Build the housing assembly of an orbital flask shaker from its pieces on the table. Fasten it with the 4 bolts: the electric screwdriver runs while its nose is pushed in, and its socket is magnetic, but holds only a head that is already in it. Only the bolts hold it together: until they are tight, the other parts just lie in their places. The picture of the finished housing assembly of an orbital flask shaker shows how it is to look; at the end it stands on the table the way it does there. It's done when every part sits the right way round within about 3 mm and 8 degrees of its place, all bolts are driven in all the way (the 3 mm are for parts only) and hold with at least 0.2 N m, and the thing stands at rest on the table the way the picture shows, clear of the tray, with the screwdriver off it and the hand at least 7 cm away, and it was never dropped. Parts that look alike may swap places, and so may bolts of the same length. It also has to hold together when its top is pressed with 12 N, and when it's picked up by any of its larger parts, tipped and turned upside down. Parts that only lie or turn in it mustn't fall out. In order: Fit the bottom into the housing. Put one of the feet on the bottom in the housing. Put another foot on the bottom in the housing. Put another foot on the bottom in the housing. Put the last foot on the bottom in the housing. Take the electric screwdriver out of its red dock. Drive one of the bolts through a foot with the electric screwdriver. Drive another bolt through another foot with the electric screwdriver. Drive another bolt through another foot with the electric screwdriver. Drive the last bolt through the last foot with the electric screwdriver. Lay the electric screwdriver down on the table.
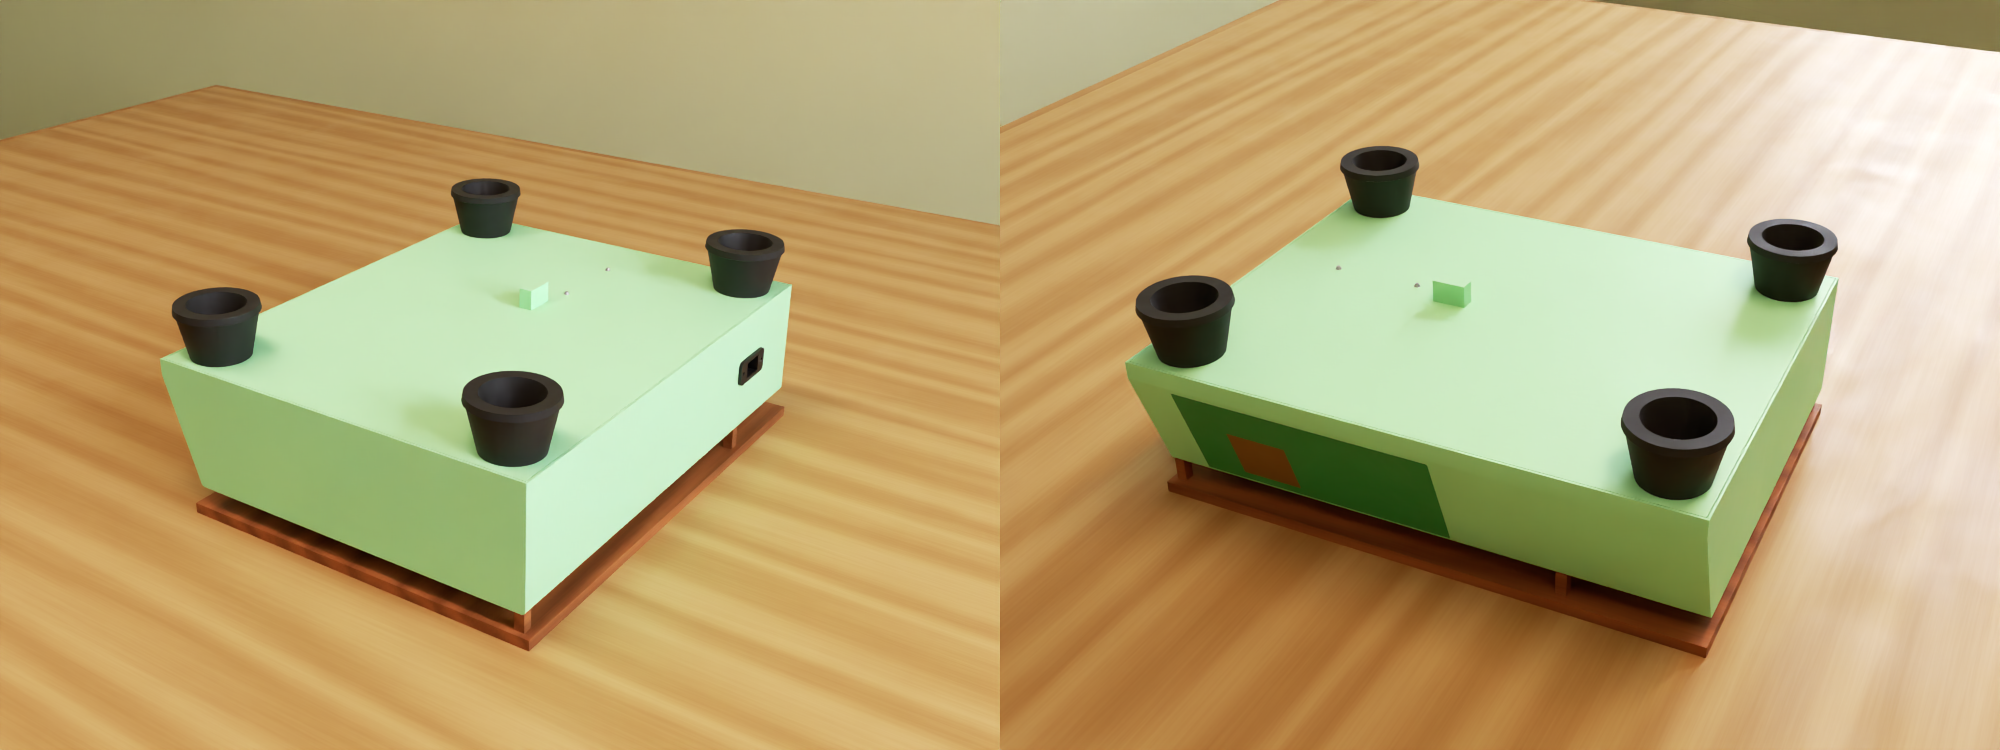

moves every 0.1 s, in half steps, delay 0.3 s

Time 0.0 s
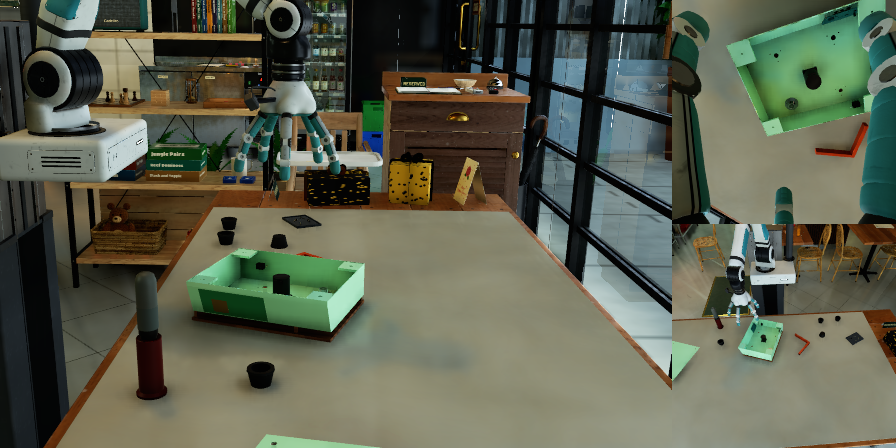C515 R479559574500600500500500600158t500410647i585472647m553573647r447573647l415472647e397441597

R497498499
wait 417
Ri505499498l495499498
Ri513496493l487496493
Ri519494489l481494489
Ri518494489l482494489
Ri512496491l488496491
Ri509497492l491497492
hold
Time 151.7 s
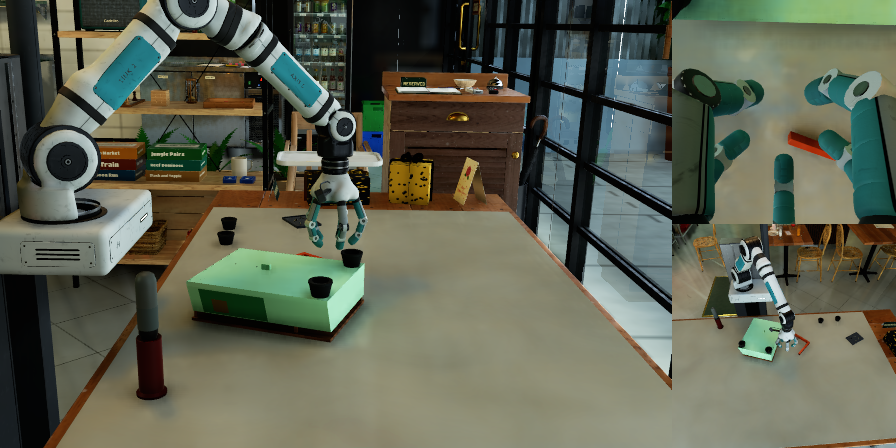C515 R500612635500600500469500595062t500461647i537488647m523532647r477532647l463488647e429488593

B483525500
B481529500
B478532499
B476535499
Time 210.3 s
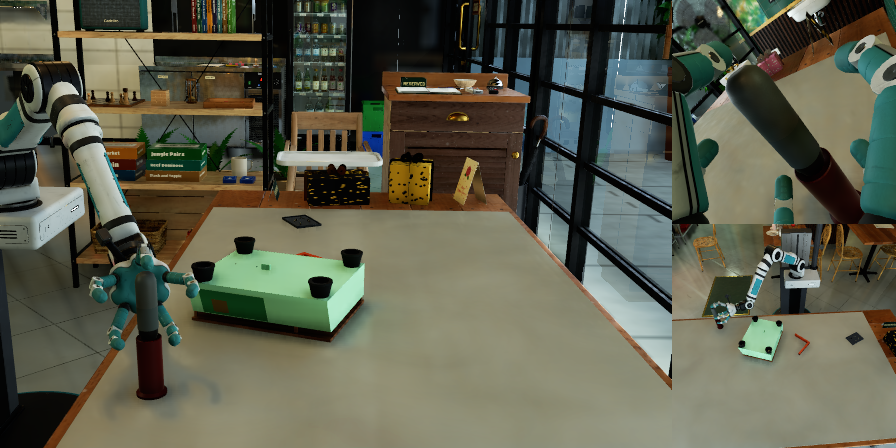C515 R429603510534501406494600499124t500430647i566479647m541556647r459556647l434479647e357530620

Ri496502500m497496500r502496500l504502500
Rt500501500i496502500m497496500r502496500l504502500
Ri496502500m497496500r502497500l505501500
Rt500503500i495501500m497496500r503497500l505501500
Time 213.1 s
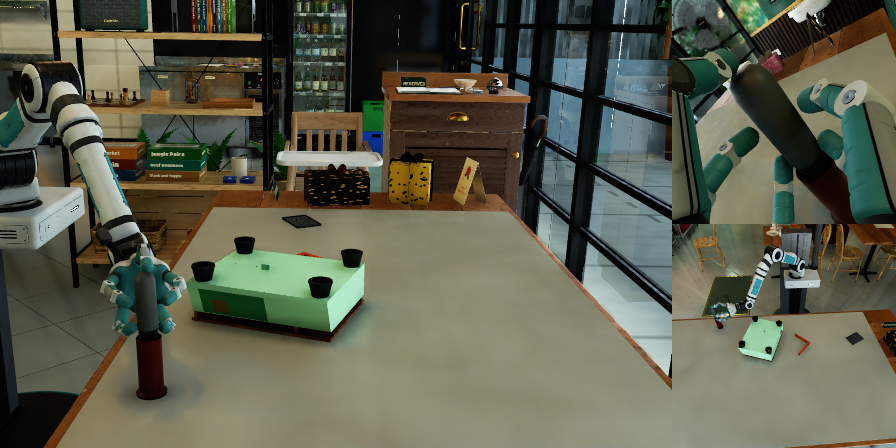C515 R429603510534501406494600499080t500435647i527491647m522531647r476533647l473491647e357530620

Ri494502499l506502499
Ri499500499l506502499
Rt500514499i483506490m489485493r512485493l516505491
Rt500528496i468510478m480472483r522471483l531510478
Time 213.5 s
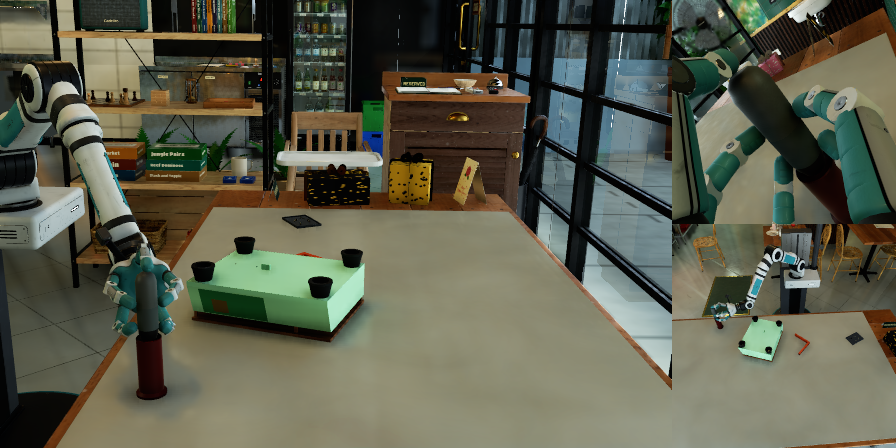C515 R429603510534501406494600499080t500435647i523493648m522531647r475533647l478493647e357530620

R497496502t500537491i458513465m474465472r527464473l540512465
Ri458511466m475470476r526471478
Ri458508466m475476479r525480482l540506466
R497504507i458505466m474478480r525485485l541503466
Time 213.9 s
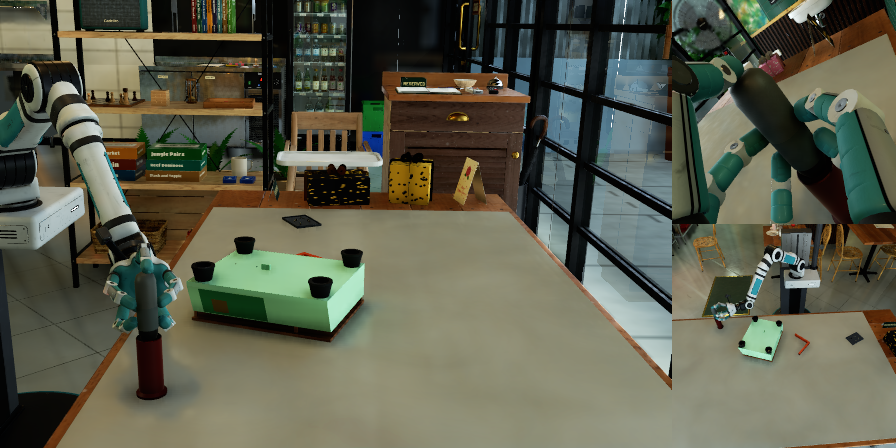C515 R429602509534501406495600499061t500443646i521497646m520521643r478520643l480497645e357530620

Rm474479480r526486485l541502466
Ri458504466r527486484
Rm473479480r528486484l542501466
Ri458503466r528487484
Ri458502467m472480480r529487485l542500466
Ri458501467r529488484l542499466
Rm471481480r530489484l542498466
R498494504i457500467
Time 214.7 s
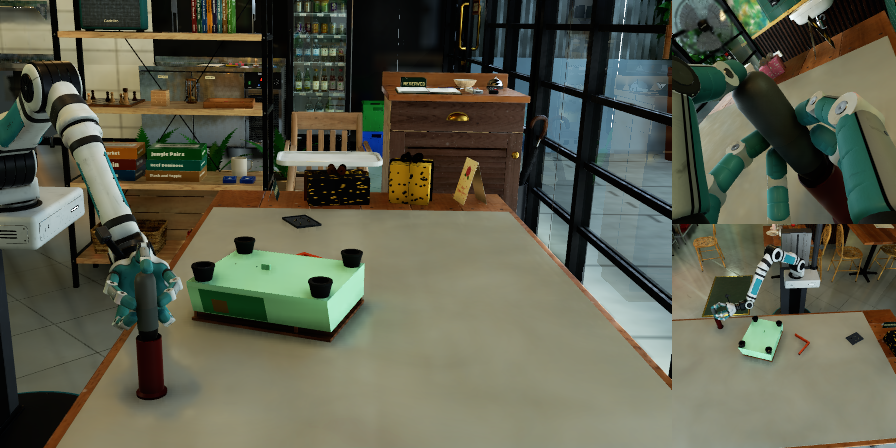C515 R429602509534500406495600498059t500444646i521497645m520520643r479518643l480497645e357530620

R498484504i457500466m470482479r531490484l542497466
R498466504i457499466r532490484
R499450503m469482480r533491485l542496467
R499434503t500532491i456498465r533492484l542495466
R499426506m468483479r534492484l543494465
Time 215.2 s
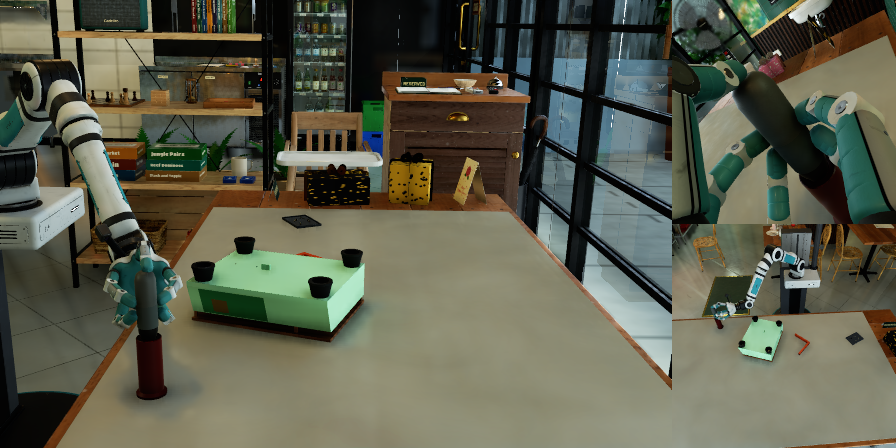C515 R429598509534501406494600499059t500444646i521497645m520520643r479518643l480497645e356528621

R498418504i456497465r534493484
R498418501m467484480r535493484l543493466
R498426501i455496465r535494484
R498438501i455496464m466485479r536495484l543492466
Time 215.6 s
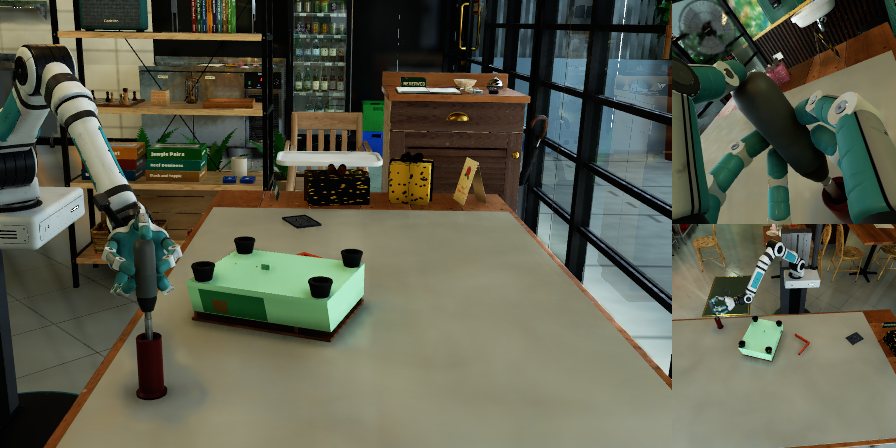C515 R429582510534501406494600499059t500444646i521497645m520520643r479518643l480497645e351520626

R498460501i455495464l543491466
R498480501t500533491
R498496501m465486480l543490466
Ri455494463l543489465
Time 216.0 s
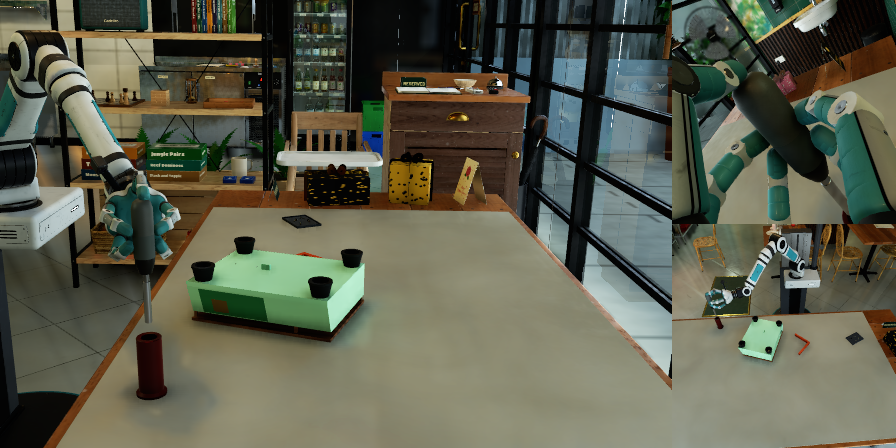C515 R429572510534501406494600499059t500444646i521497645m520520644r479518643l480497645e348515630

Rt500533490m465487479
Rl544488465
Rm464487480l544487465
Rm464487479r537494483
hold
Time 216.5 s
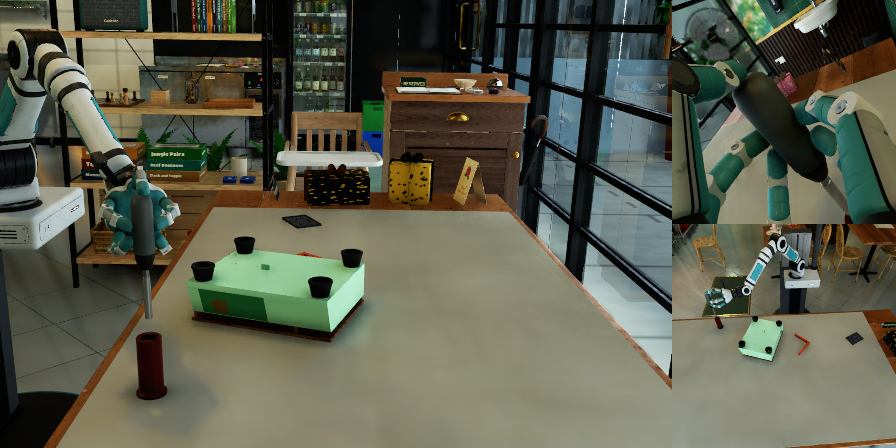C515 R429572510534501406494600499059t500444646i521497645m519521644r479518643l480497645e348515630

Ri455494464m463487479
Rm463488479
hold
hold
hold
hold
hold
hold
Rt500532491l544486465
hold
hold
hold
hold
hold
hold
hold
hold
hold
hold
hold
hold
hold
Rt500532490
hold
hold
hold
hold
hold
hold
hold
hold
hold
Ri455493464
hold
hold
hold
hold
hold
hold
hold
hold
hold
hold
hold
hold
hold
hold
hold
hold
hold
hold
hold
hold
hold
hold
hold
Rt500533490i455493465
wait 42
R498496508501500497500
R498494527507502488500
R499492553513504480500
R503494579521506470500
R507500596527506464500
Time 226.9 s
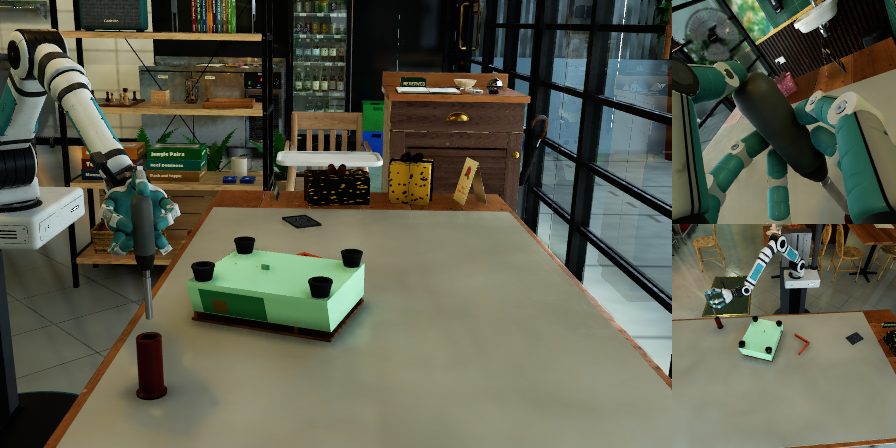C515 R429572511534502406496600501059t500444645i521497645m519521644r479519643l480497645e347514631

R507502603527508461500
R504504602527510461500l544486466
R503506605529510460500
R503510605530510462500
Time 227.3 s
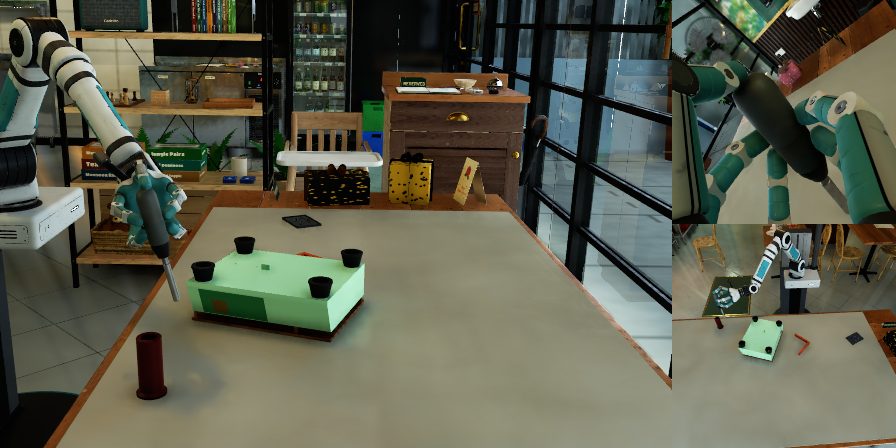C515 R430572528532510406520596517059t500444645i521497645m519521644r479519643l480497645e345506642

R505510604528510463500
R505508601528512463500
R504508602529512464500
R504512602529512464500
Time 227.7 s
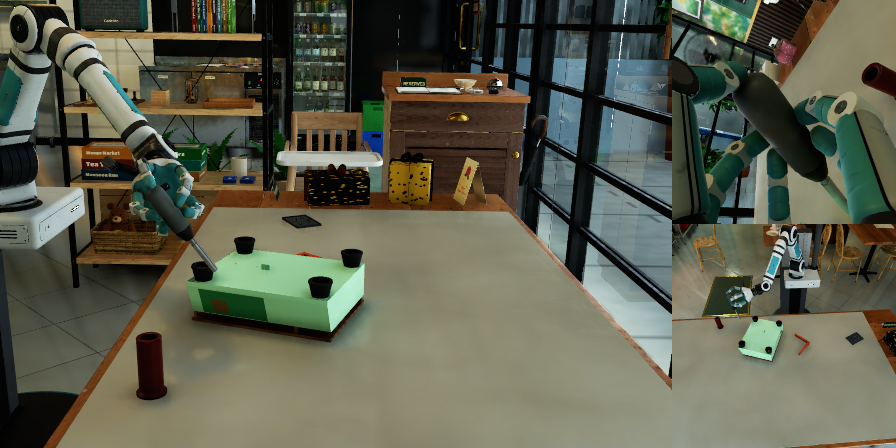C515 R430575551530522407548581534059t500444645i521497645m519521644r479519643l480497645e340500653

R505512601529514464500
R506512598531514463500
R505514601532514465500
R505512604532514468500
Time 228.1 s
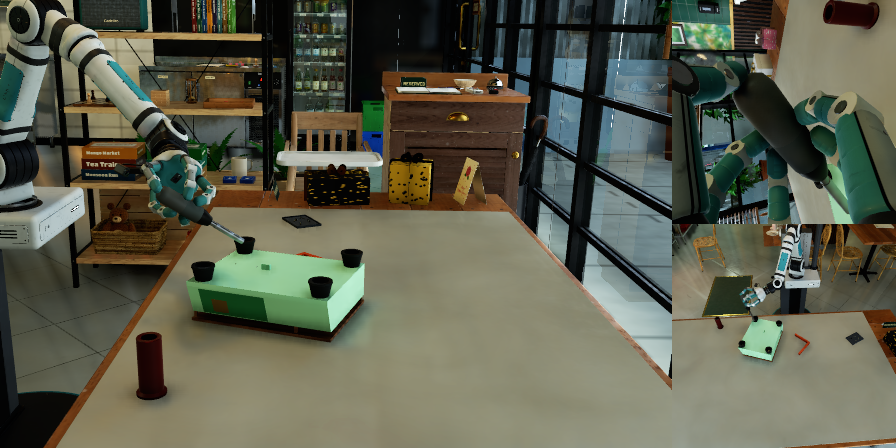C515 R431578574529534411570556544059t500444645i521497645m519521644r479519643l480497645e336497662

R505510604533516469500
R505508604533516469500
R505508604533518469500l544486465
R506510606534518471500
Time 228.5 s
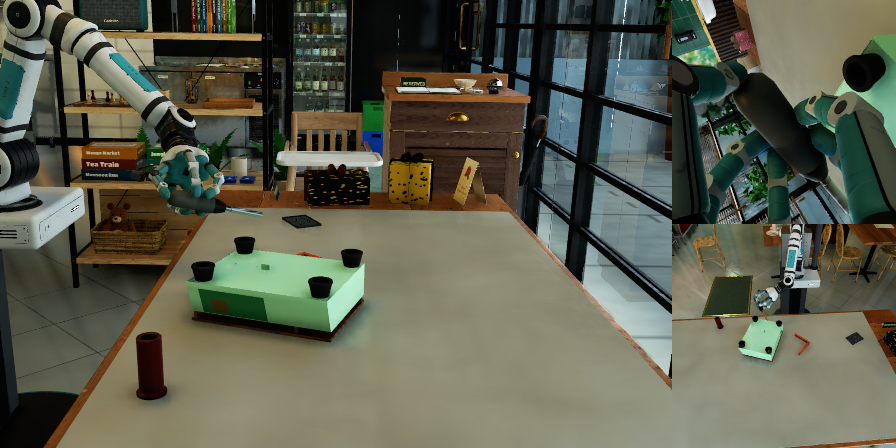C515 R432582597530547417586525545059t500445645i521497645m519521644r479519643l480496645e331495668

R506512606536518475500
R505514604537520476500
R504514599537522476500
R505512597535522477500
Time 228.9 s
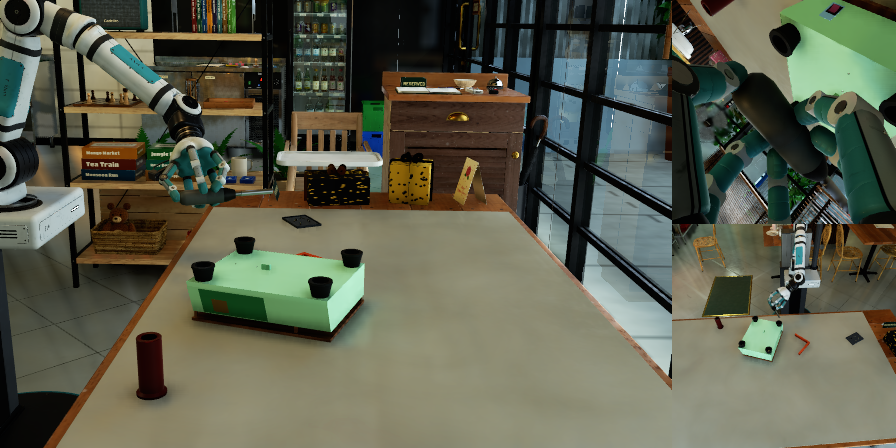C515 R433585620531560426593495535059t500445645i521497645m519521644r479519643l480496645e327493672

R503510598537524481500
R503510600539526482500
R504512602537526483500
R508514604536526486500
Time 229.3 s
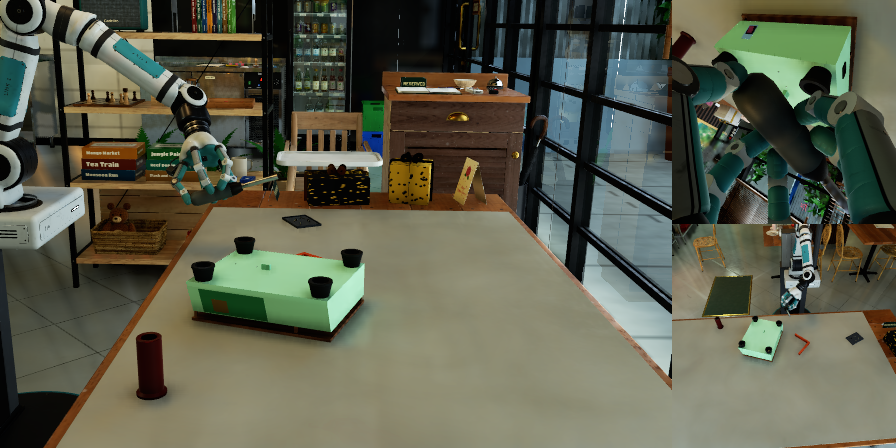C515 R434589646530575441595470511059t500445645i521497645m519521644r479518643l480496645e326493675

R509516603538528490500
R509518599540528491500
R507516596538530492500
R504514595537532495500
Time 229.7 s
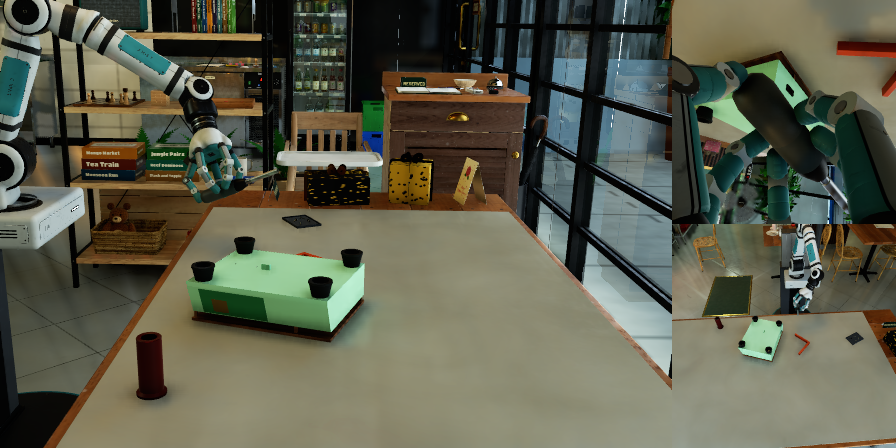C515 R435592666528584455591462486059t500445645i521497645m519521644r479518643l480496645e328494678

R506512598537532498500
R509512599536532501500r537493482
R509514599534534502500
R508518597534534504500
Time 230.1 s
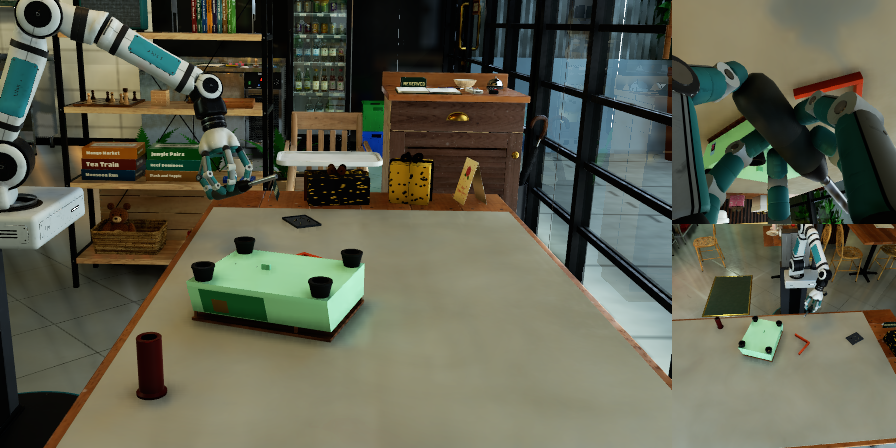C515 R436597688523594473583467455059t500445645i521497645m519521644r479518643l480496645e333496681

R504518595535534506500
R504518595534534509500
R508518597534536512500
R511518598532536513500
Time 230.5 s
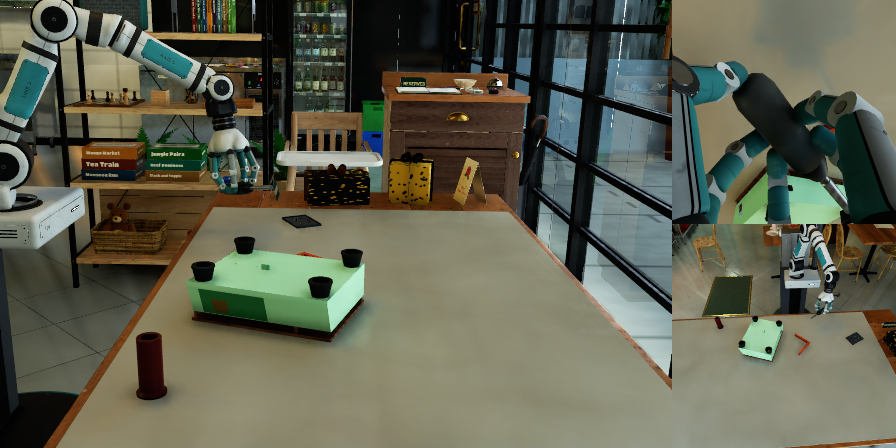C515 R437601711516598492568484429059t500445645i521497645m519521644r479518643l480496645e340499685

R508520597530536514500
R505520597531536516500
R504524599531534518500
R506524594526530519500
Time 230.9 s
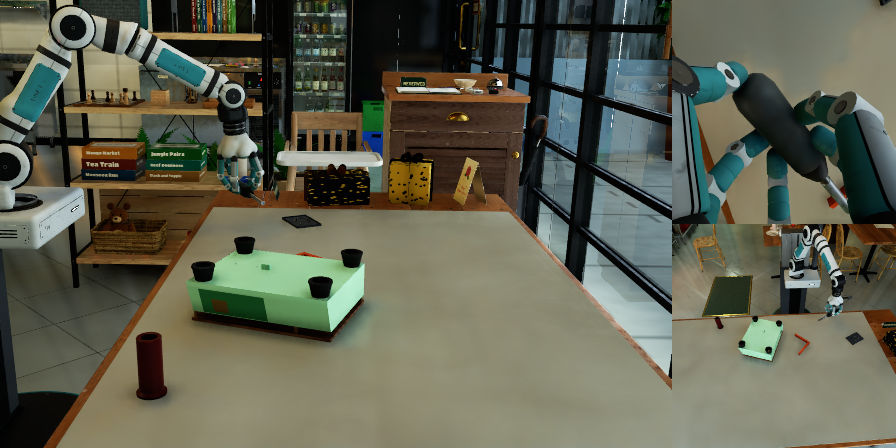C515 R439606733507599513547508412059t500445645i521497645m519521644r479518643l480496645e348504691

R508522576520524516500
R507514552515518512500
R505506526509510506500
hold
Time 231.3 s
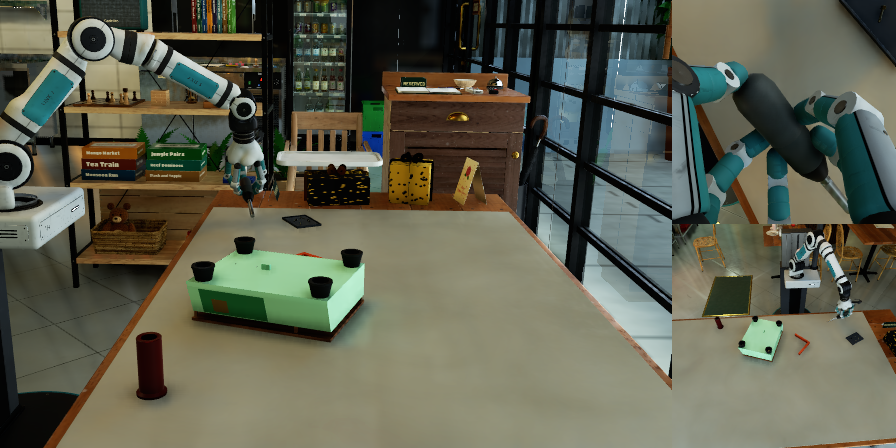C515 R439612756497595532520532407059t500445645i521497645m519521644r479519643l480496645e356511697

hold
hold
hold
hold
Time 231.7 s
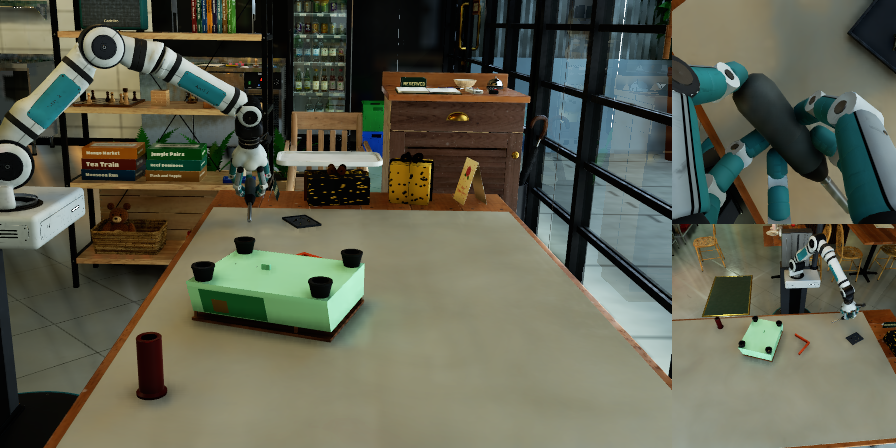C515 R440613760496593536515536408059t500445645i521497645m519521644r479519643l480496645e358513698

B505505500
B514515500
B523525500
B531534500
B536540500
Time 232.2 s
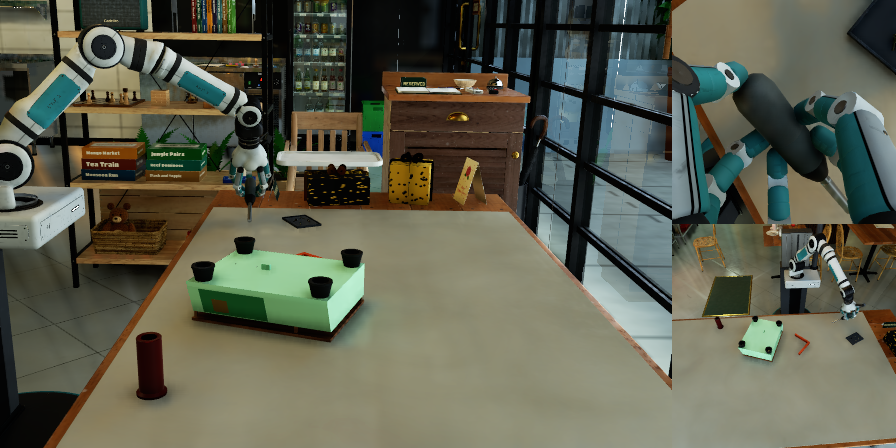C515 R441613761496593536515536408059t500445645i521497645m519521644r479519643l480496645e361513700

B539543500
B540544500
B539543500
B535538500
